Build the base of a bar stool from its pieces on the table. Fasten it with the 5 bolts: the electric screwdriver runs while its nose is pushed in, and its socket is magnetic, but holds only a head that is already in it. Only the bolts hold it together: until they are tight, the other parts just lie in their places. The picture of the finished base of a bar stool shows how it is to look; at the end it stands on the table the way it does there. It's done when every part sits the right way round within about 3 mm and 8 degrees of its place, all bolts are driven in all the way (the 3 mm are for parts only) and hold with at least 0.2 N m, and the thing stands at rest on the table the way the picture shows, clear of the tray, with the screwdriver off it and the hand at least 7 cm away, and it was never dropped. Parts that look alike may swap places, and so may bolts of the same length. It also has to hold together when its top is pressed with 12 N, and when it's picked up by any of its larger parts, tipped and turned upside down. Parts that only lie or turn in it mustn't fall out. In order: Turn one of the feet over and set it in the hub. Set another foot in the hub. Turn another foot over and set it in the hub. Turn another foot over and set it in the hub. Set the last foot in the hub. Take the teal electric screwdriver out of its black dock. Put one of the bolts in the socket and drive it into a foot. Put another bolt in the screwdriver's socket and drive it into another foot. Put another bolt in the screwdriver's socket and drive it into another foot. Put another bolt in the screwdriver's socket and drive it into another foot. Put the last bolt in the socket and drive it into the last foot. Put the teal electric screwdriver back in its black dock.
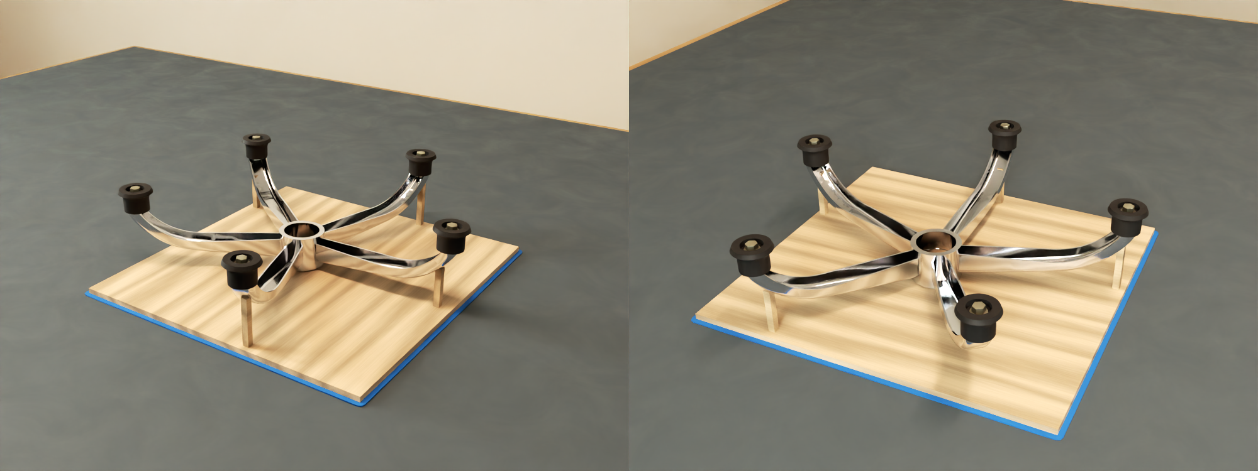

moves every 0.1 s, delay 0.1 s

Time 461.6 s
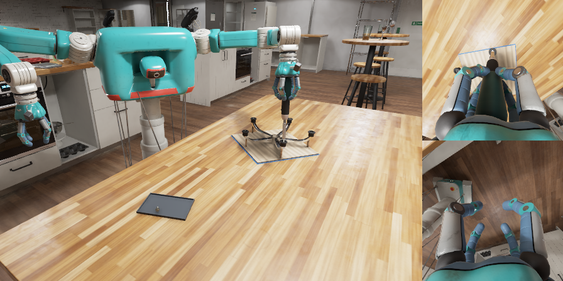C524 R353590454499600500403499523050t500469623i531500623m500532623r469500623e300511495 L567564494503598483438488422024t500516622i515500622m500478622r478500622e561517575

L499498502500500501500t499485491i478491486m495533477r532492479
L499498502t499485492i478491486m495533478r532492479
L499497502500500500500t499485491i478491486m495532478r532492479
Lt499485492i478491486m495533478r532492479
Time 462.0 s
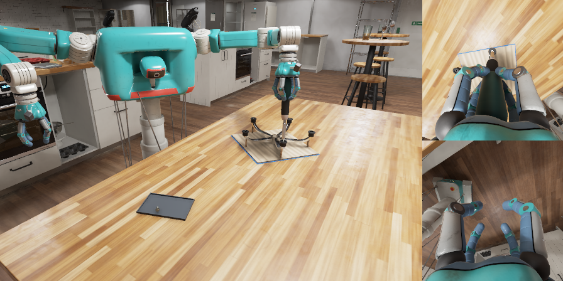C524 R353590454499600500403499523050t500469623i531500623m500532623r469500623e300511495 L567565494502598483438488422024t500516622i515500622m500478622r478500622e561517576

L499497502t499485492i478491486m495533478r532492479
Lt499485492i478491486m495533478r532492479
L501498499502500501500t499485492i478491486m495533478r532492479
L502498495503500502500t499485491i478491486m495533477r532492479
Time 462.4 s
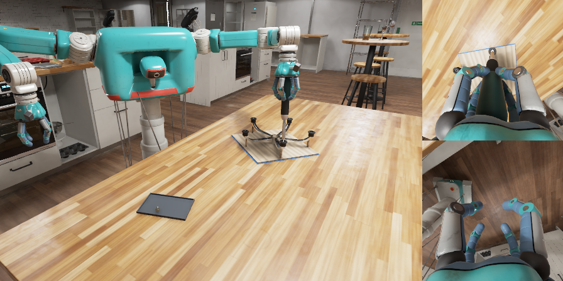C524 R353590454499600500403499523050t500469623i531500623m500532623r469500623e300511495 L567565495502598483438488422024t500516622i515500622m500478622r478500622e561517576

L501498493504500502500t499485491i478491486m495533477r532492479
L501497492505500501500t499485491i478491486m495533478r532492479
L500497492506500500500t499485491i478491486m495532478r532492479
L500497492506500500500t499485491i478491486m495533478r532492479
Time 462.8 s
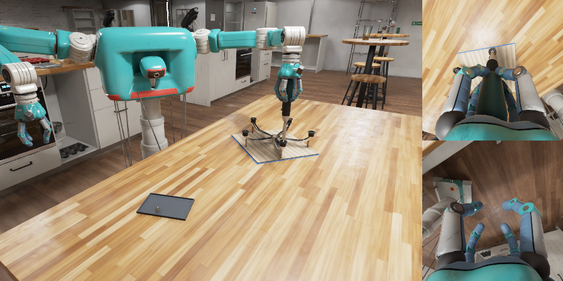C524 R353590454499600500403499523050t500469623i531500623m500532623r469500623e300511495 L568565491500599489439492422024t500516622i515500622m500478622r478500622e559518570

L501497494505500501500t499485492i478491486m495533478r532492479
L500497497503500501500t499485492i478491486m495533478r532492480
L500498499502500500500t499485492i478491486m495533478r532492479
Lt499485491i478491486m495533478r532492479
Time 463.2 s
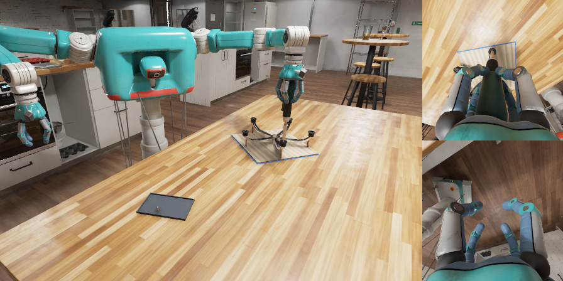C524 R353590454499600500403499523050t500469623i531500623m500532623r469500623e300511495 L569565489499600496439496421024t500516622i515500622m500478622r478500622e555518562

L499498501t499485491i478491486m495533477r531492480
Lt499485491i478491486m495533477r531492480
Lt499485492i478491486m495533478r532492480
Lt499485492i478491486m495533478r532492480
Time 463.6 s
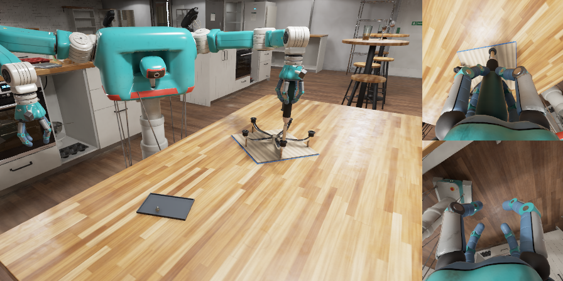C524 R353590454499600500403499523050t500469623i531500623m500532623r469500623e300511495 L569566489500600496439497421024t500516622i515500622m500478622r478500622e555518562

Lt499485492i478491486m495533478r532492480
Lt499485492i478491486m495533478r531492480
Lt499485492i478491486m495533478r531492480e500505500
Lt499485492i478491486m495533478r532492480
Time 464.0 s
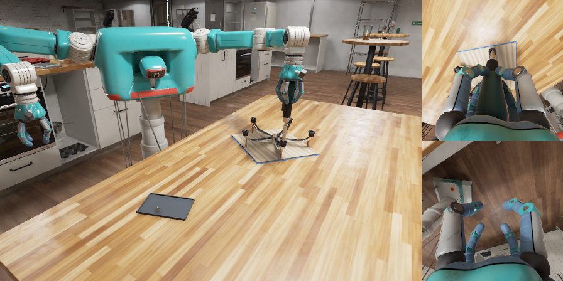C524 R353590454499600500403499523050t500469623i531500623m500532623r469500623e300511495 L569566489500600496439497421024t500516622i515500622m500478622r478500622e555518562

L499500501t499485491i478491485m495533477r532492479
L499501501t499485491i478491485m495533477r532492479
L499503501t499485492i478491486m495533478r531492480
L500504501t499485491i478491486m495533478r532492479
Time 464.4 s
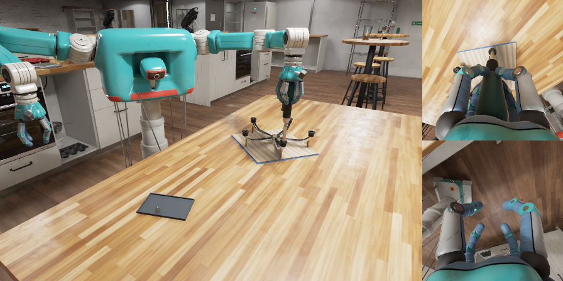C524 R353589454499600500403500523050t500469623i531500623m500532623r469500623e300512495 L568566489500600496439497421024t500516622i515500622m500478622r478500622e555519562

L500504501t499485492i478491486m495533478r532492479
L500504501t499485491i478491486m495533477r532492479
Lt499485491i478491486m495533477r532492479
L500504501t499485491i478491486m495533477r532492479
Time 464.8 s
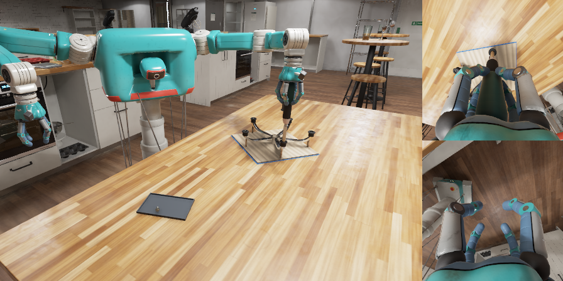C524 R353590454499600500403500523050t500469623i531500623m500532623r469500623e300512495 L569567489500600496439497421024t500516622i515500622m500478622r478500622e555520562

Lt499485491i478491486m495533478r532492479
L499504501t499485491i478491486m495532478r532492479
Lt499485491i478491486m495533478r532492479
L500504501t499485492i478491486m495533478r532492479
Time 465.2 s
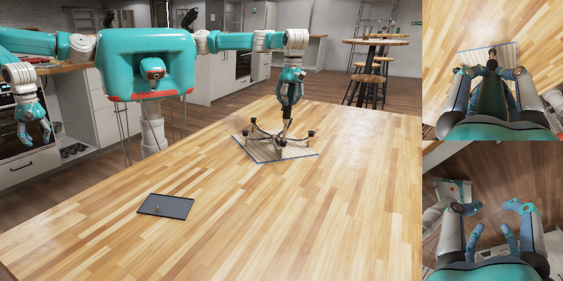C524 R353590454499600500403500523050t500469623i531500623m500532623r469500623e300512495 L568567489500600496439497421024t500516622i515500622m500478622r479500622e555520562

Lt499485492i478491486m495533478r532492480
L500505501t499485492i478491486m495533478r531492480
Lt499485492i478491486m495533478r531492480
L500504500t499485492i478491486m495533478r532492480
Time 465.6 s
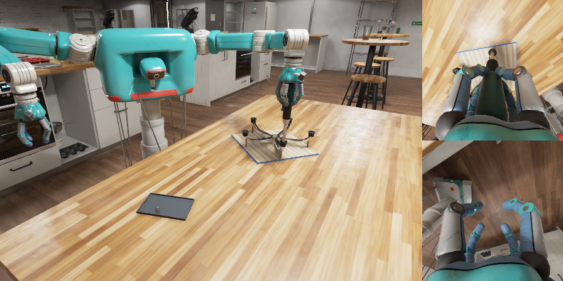C524 R353590454500600500403500523050t500469623i531500623m500532623r469500623e300512495 L568568488500600496439497421024t500516622i515500622m500478622r478500622e555520562

Lt499485491i478491486m495533477r532492479
L500504500t499485492i478491486m495533478r531492480
Lt499485492i478491486m495533478r531492480
L500504501t499485492i478491486m495532478r531492480
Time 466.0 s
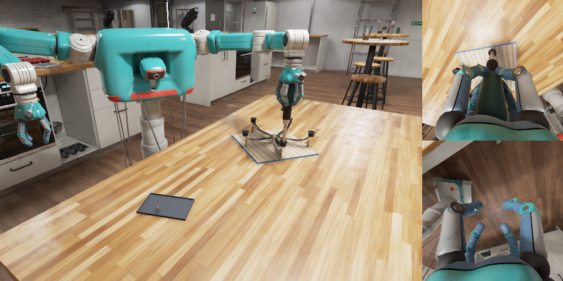C524 R353590454500600500403500523050t500469623i531500623m500532623r469500623e300512495 L568568488500600496439497421024t500516622i515500622m500478622r478500622e555520561

L500505501t499485491i478491486m496533478r532492479
Lt499485491i478491486m496533478r532492479
Lt499485492i478491486m496533478r532492480
Lt499485492i478491486m496533478r531492480
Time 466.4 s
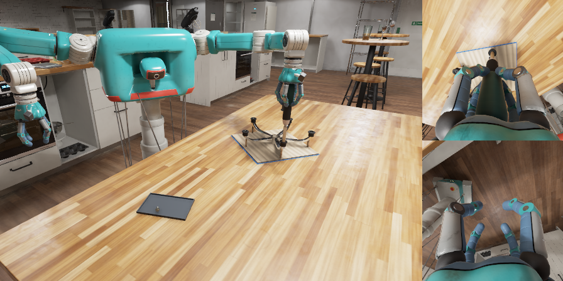C524 R353590454500600500403500523050t500469623i531500623m500532623r469500623e300512495 L568568488500600496439497421024t500516622i515500622m500478622r478500622e555520561

Lt499485492i478491486m496533478r531492480
Lt499485492i478491486m496533478r532492480
L500505501t499485491i478491486m496533478r532492479
Lt499485491i478491486m496533478r532492479
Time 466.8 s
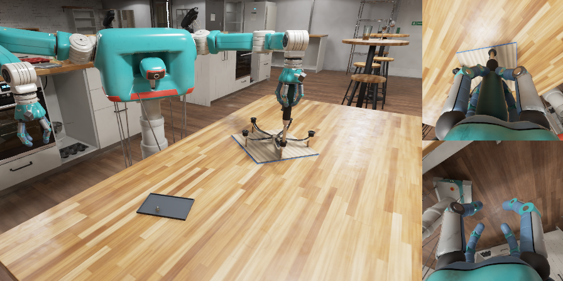C524 R353590454500600500403500523050t500469623i531500623m500532623r469500623e300512495 L568568488500600496439497421024t500516622i515500622m500478622r478500622e555520561

Lt499485492i478491486m496533478r531492480
Lt499485492i478491486m496533478r531492480
L500505501t499485492i478491486m496533478r532492480
Lt499485491i478491486m496533478r532492479
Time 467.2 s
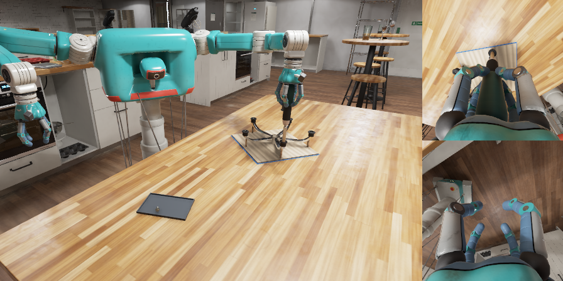C524 R353590454500600500403500523050t500469623i531500623m500532623r469500623e300512495 L568569488500600496439497421024t500516622i515500622m500478622r478500622e555520561

Lt499485491i478491486m496533478r532492479
Lt499485492i478491486m496533478r531492480
Lt499485492i478491486m496533478r531492480
L500505501t499485492i478491486m496533478r532492480
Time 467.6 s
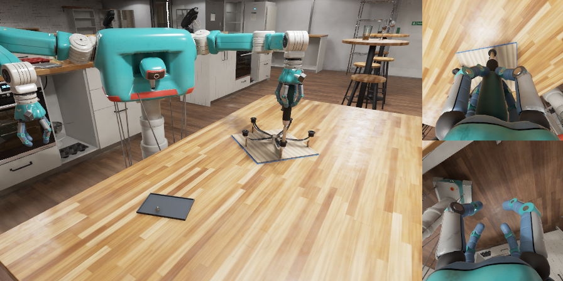C524 R353590454500600500403500523050t500469623i531500623m500532623r469500623e300512495 L568569488500600496439497421024t500516622i515500622m500478622r478500622e555521561

Lt499485491i477491486m496533478r530492481
Lt499485492i477491486m496532479r532492480
Lt499485491i477491485m496532478r532492479
Lt499485491i477491485m496532478r532492479
Lt499485492i477491486m496532479r531492480
Lt499485492i477491486m496532479r531492480
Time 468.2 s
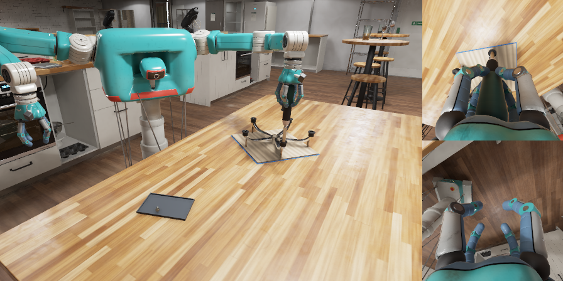C524 R353590454500600500403500523050t500469623i531500623m500532623r469500623e300512495 L568569488500600496439497421024t500516622i515500622m500478622r478500622e555521561

L500503501500498501500t499485492i477491486m496532479r532492480
L500502501500496501500t499485491i477491485m496532478r532492479
L500501501500495500500t499485491i477491485m496532478r532492479
L500500501500494500500t499485492i477491486m496532479r531492480
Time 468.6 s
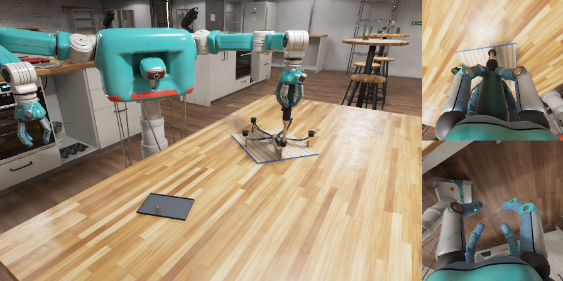C524 R353590454499600500403500523050t500469623i531500623m500532623r469500623e300512495 L568569488500600496442497419024t500516622i515500622m500478622r478500622e555521561

L499498501t499485491i477491485m496532478r531492480
L499497501500498501500t499485492i477491486m496532479r531492480
L500494501t499485491i477491485m496532478r532492479
L500492501t499485491i477491485m496532478r532492479
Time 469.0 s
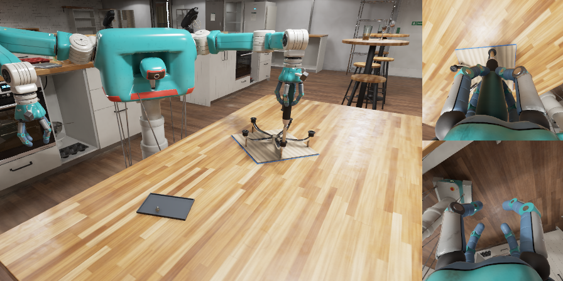C524 R353590454499600500403499523050t500469623i531500623m500532623r469500623e300512495 L568568488500600496446497416024t500516622i515500622m500478622r478500622e555520561

L499491501t499485491i477491485m496532478r531492480
Lt499485492i477491486m496532479r530492481
Lt499485491i477491485m496532478r530492480
Lt499485491i477491485m496532478r531492480
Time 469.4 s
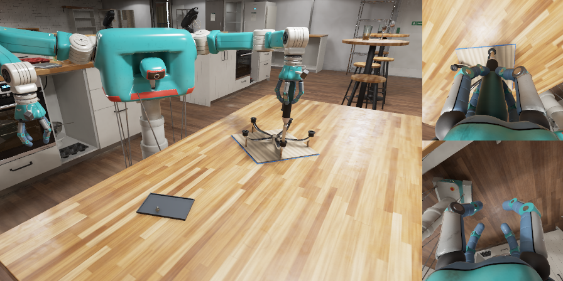C524 R353589454499600500403500523050t500469623i531500623m500532623r469500623e300512495 L568566488500600496446496416024t500516622i515500622m500478622r478500622e555519561

Lt499485491i477491485m496532478r531492480
L499496501t499485491i477491485m496532478r531492480
L500489501t499485491i477491485m496532478r531492480
L500482500t499485491i477491485m496532478r531492480
